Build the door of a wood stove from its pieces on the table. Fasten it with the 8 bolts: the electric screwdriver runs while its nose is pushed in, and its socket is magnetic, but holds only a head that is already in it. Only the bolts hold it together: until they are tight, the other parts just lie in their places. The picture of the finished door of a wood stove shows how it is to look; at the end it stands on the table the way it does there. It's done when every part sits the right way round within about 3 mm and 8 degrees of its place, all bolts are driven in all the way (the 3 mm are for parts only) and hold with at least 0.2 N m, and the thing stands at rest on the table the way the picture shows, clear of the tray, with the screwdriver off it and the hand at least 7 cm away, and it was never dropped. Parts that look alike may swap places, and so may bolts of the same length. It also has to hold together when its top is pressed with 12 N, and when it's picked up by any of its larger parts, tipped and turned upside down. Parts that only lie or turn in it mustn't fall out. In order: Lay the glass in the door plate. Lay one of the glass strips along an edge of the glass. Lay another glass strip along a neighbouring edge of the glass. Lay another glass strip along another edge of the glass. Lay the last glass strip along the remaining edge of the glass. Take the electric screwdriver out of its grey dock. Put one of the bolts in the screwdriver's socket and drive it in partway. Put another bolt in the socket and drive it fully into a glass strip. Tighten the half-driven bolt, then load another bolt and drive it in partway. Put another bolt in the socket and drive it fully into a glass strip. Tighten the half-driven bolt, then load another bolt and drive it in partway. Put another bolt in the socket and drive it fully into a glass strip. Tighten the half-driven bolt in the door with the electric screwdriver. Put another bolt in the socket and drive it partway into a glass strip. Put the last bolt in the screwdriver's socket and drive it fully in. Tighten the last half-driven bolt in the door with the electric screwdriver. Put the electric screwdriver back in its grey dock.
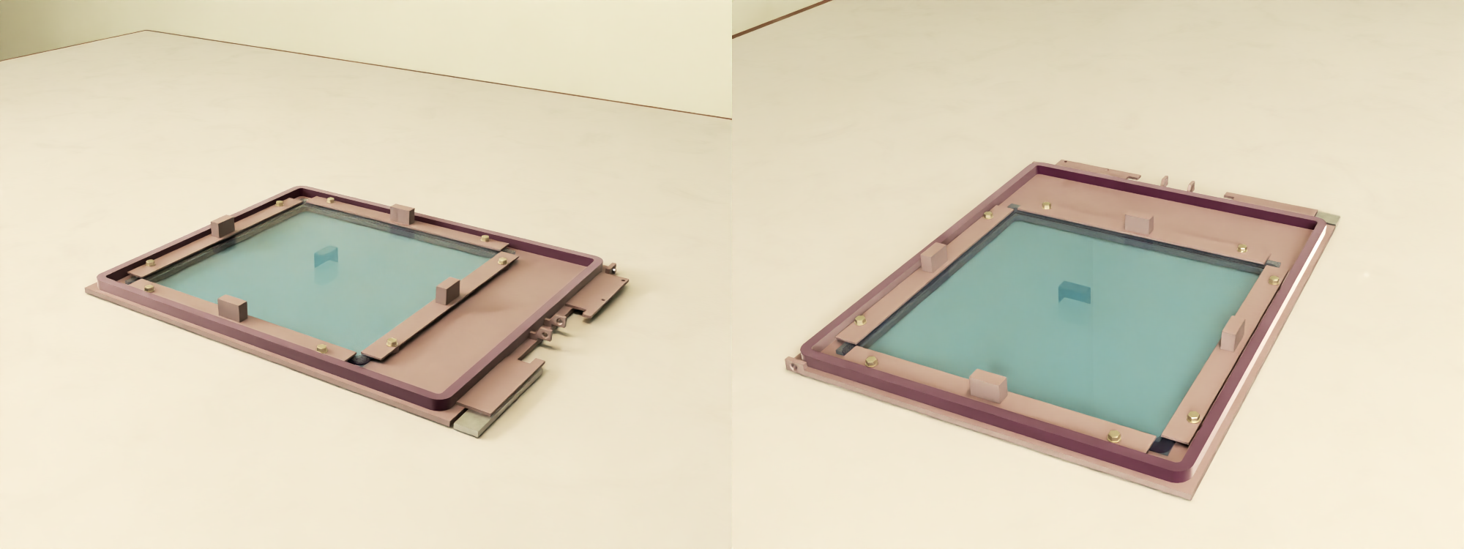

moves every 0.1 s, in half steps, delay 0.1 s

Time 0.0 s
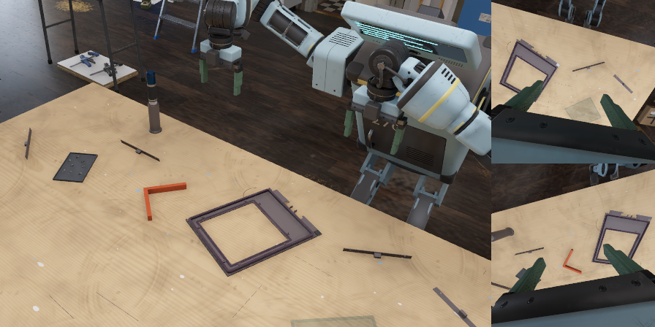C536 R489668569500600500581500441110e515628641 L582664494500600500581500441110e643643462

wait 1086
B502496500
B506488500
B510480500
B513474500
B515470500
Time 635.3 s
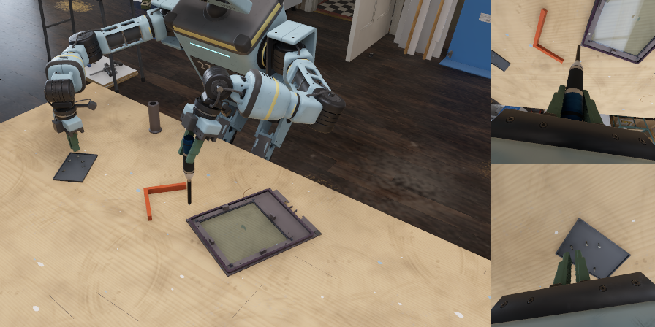C536 R369738583502600501568499426009e368681660 L469690509462590480555504416030e560667538

R497520499498498501500 L515526468496508499500
R500510500 L507526487497504499500
L501520497
hold
L501502502
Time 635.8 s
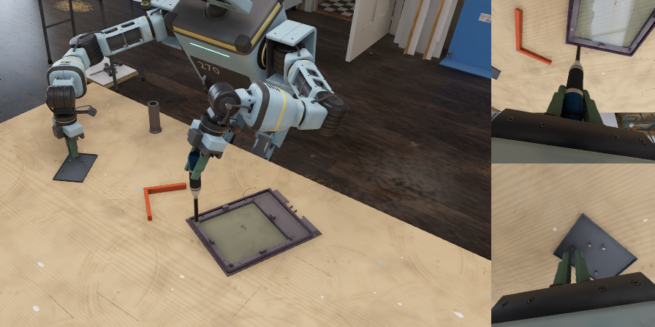C536 R367742583500600500570499429009e368683660 L473697501463590479548500412030e562669538

hold
hold
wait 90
L500500500
L503504501
L503508503
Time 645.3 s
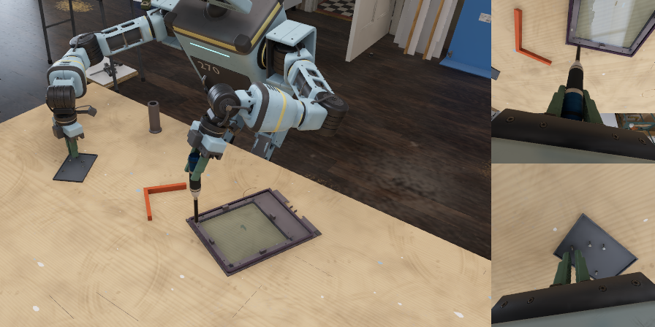C536 R367742583500600500570499429009e368683660 L473697501463590479548500412030e563669538

L505508503
L505506503
L503504503
L501504502
L500504500
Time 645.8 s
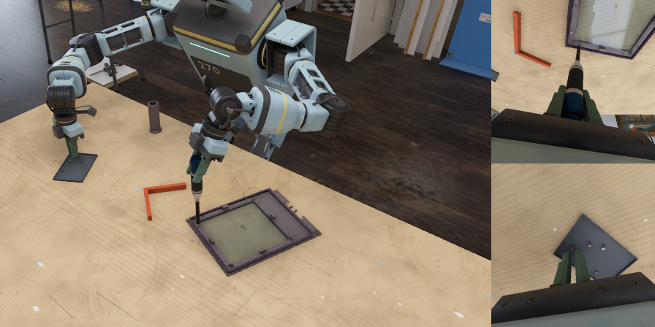C536 R367742583500600500570499429009e368683660 L474699502463590479548500412030e564670539

L500504500
hold
L501502502
hold
L500502500
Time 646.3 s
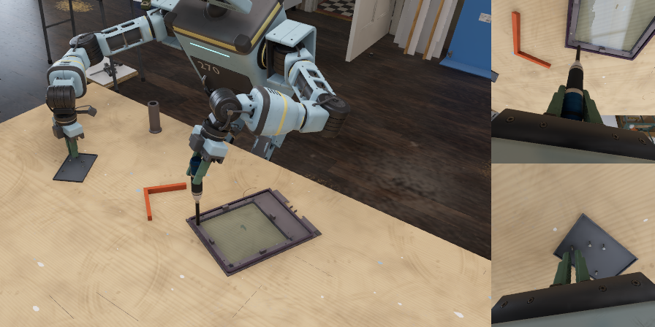C536 R367742583500600500570499429009e368683660 L474701502463590479548500412030e564671539

L500502500
hold
L501500502
hold
L502500499
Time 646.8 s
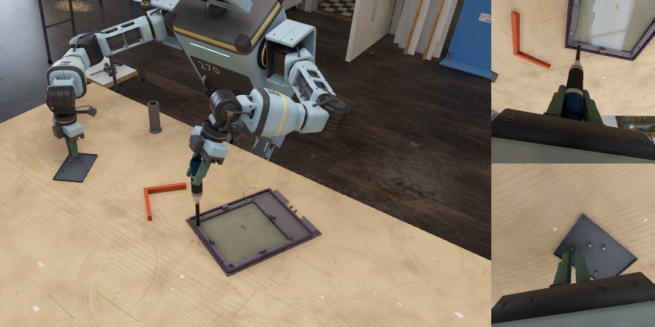C536 R367742583500600500570499429009e368683660 L474701502463590479548500412030e564671539

L502502499
hold
L500498500
hold
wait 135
R500504500 L501504502
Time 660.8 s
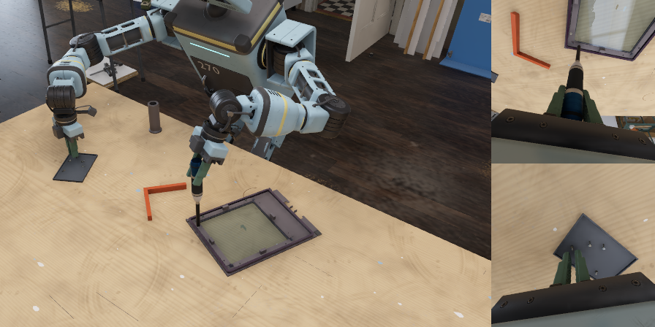C536 R367742583500600500570499429009e368683660 L474702502463590479548500412030e564671539

R500508500 L501508502
R500512500 L500510500
R502512499500498500500 L500514500
R501510497
R499508498 L500512500
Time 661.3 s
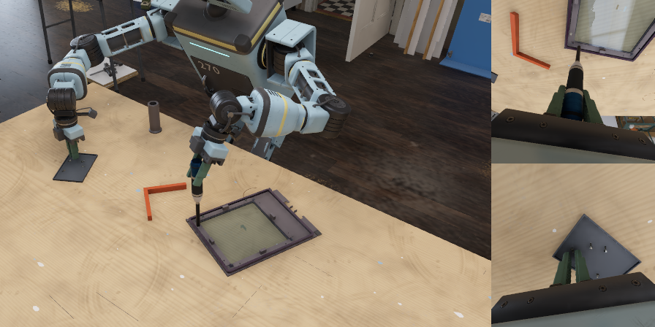C536 R368745583500600500571500429009e368684660 L474702502463590479548499412030e565672539

R499506498
hold
R502504499 L500512500
R500504500
hold
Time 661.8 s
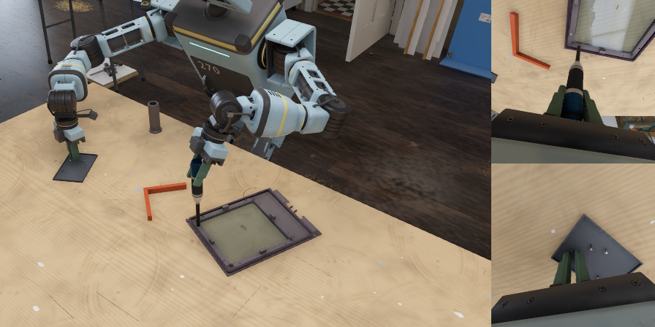C536 R368746583500600499571499429009e369684660 L474702502462590479548499412030e565672539

R499502498500500500491
hold
hold
hold
L500512500
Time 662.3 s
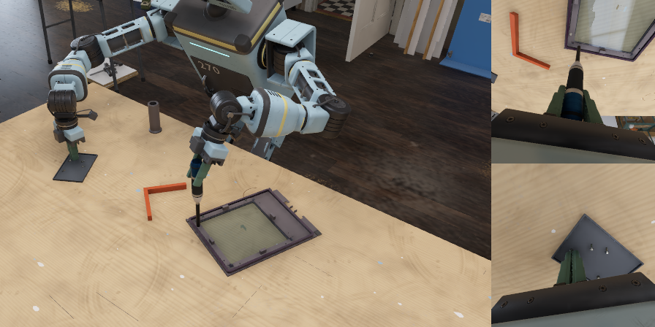C536 R368746583500600500571500429001e369685660 L474703502463590479548499412030e565672539

hold
hold
hold
hold
L498508501
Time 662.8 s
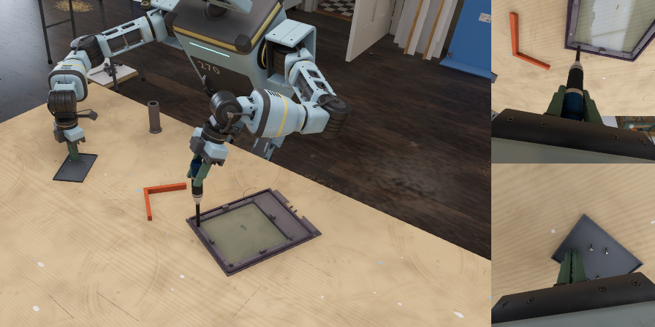C536 R368746583500600500571500429002e369685660 L474703502462590479548499412030e565672539

L500502500
L500496500
L500490500
L498484501
L498476501
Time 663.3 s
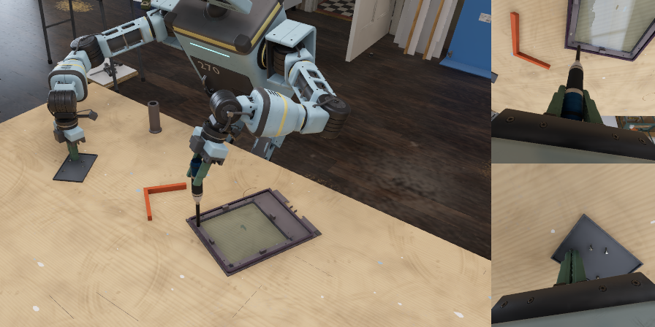C536 R368746583500600500571500429002e369685660 L474702502463590479548499412030e565672539

L497478499
L497484497
L495490497
L495494497
L497496499
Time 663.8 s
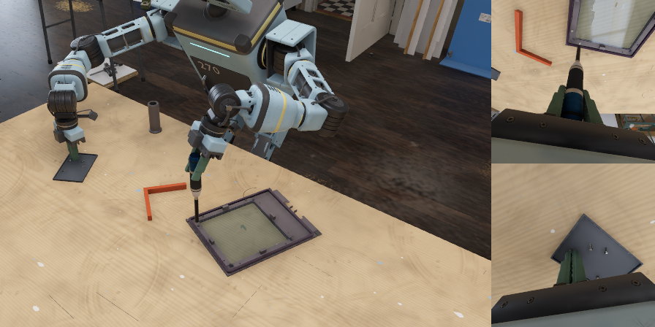C536 R368746583500600500571500429002e369685660 L473697502463590479548500412030e563670539

hold
hold
hold
hold
hold
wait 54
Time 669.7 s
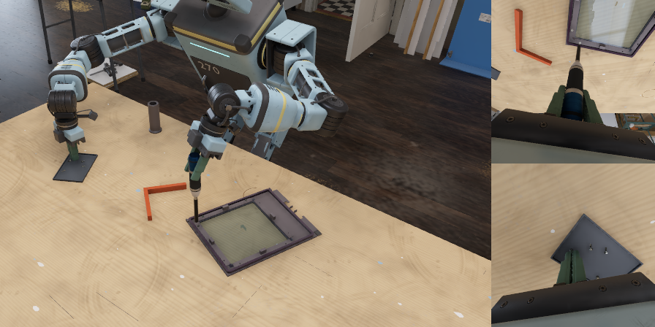C536 R368746583500600500571500429002e369685660 L473697502463590479548500412030e562670538

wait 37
R498488501 L493494513501502502500
R498466501 L484490530501506504500
R511450507501512497500 L475484554501510508500
R530448516505532494500 L465478574501512510500
R549458522506552492500 L459474589502514512500e493494498
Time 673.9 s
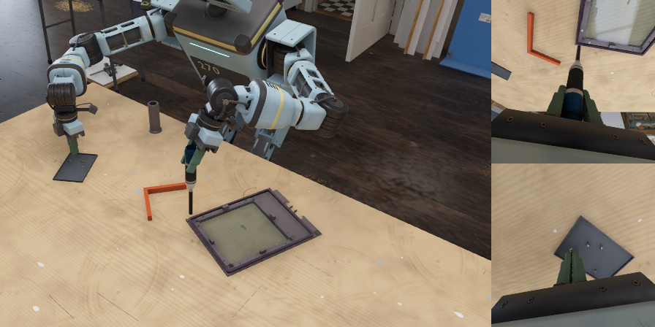C536 R368740583501600500568499427002e368682660 L469695508459589481545501411030e563670538

R565472526507566487500e492496515 L454472594504514511500
R574482529508574485500 L455472596504514511500
R576484528505576484500 L453472597502516514500
R579486525502576479500 L453474597502516514500
R584484520498574473500 L454470599504516513500
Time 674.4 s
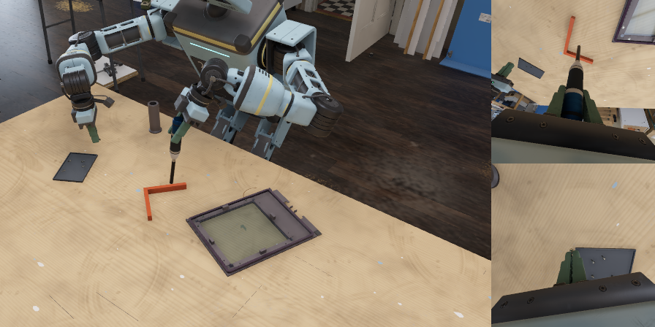C536 R388732591515599500508499400002e366683665 L456688535446583490531508405030e559670538

R586488513493568464500e491522545 L453472597504516511500
R587492504489558457500 L454474594504516511500
R579494492484542450500 L454474594506514511500e453492496
R570498482481522447500 L456472594506514513500
R555500476478510450500 L462476585504514511500
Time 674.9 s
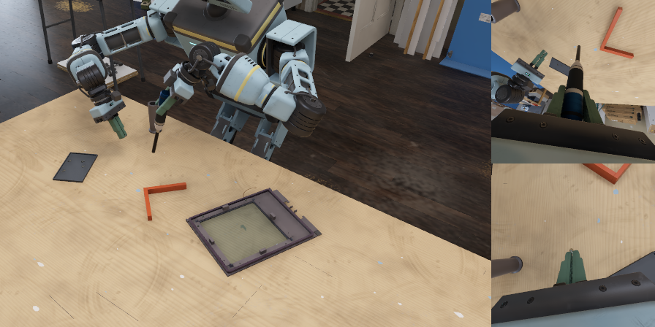C536 R410729592545586478457499410002e364690677 L444681561437577501516514402030e547669536

R545502477478504457500 L467482574503512510500
R536500480480502464500 L470492558504510507500
R529500485485500473500 L475508541504506505500
R520500490490500480500 L484520524
R513502494494500487500 L491520511501502502500
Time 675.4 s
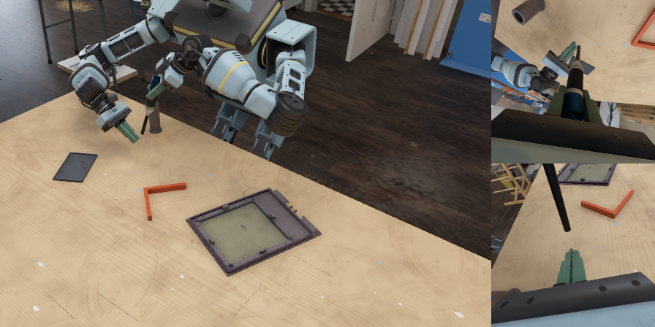C536 R420729587570562464455499411002e368701682 L435680577432573509507518402030e535670537

R507502496496500493500 L495514504
R504500499
hold
hold
R500500500
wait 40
L498502501
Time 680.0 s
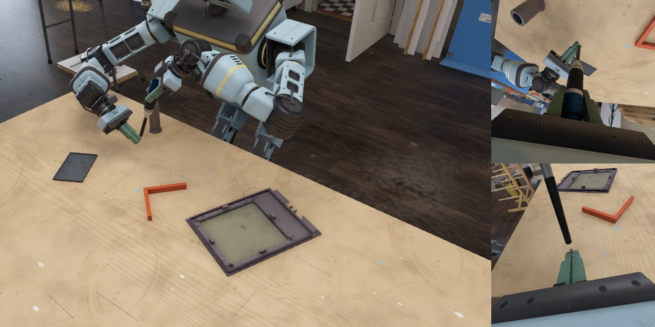C536 R422729586573558463455499411002e369704682 L434682578432572509506518402030e534672537

L496506501
L496508501
L496508501
L496506501
L496506501
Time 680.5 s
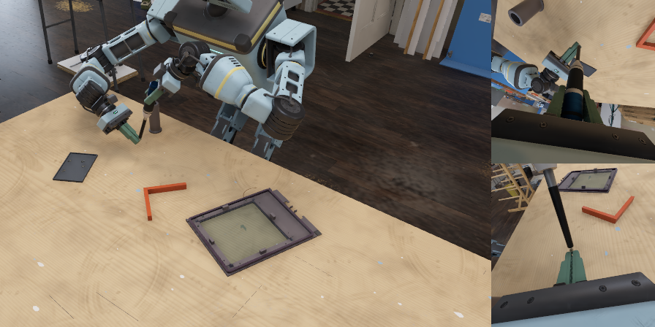C536 R422729586573558463455499411002e369704682 L433684578432572509506518402030e533673537

L498504501
L501504502
L501502502
hold
R500498500 L498500501
